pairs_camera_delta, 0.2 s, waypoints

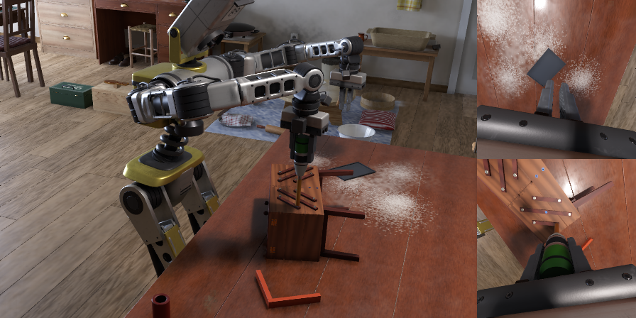R 163 -8 1438, -2 91 41, 86 23 -45, 37. L 364 -180 1914, -3 91 41, -87 -23 45, 12. Base. Camera 885, 2 -91 -41

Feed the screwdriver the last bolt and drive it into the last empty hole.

R: position x=+0 y=+2 z=+1 rotation rx=+0.1 ry=+0.0 rz=+0.0 grip=-37 | L: position x=+0 y=+0 z=+0
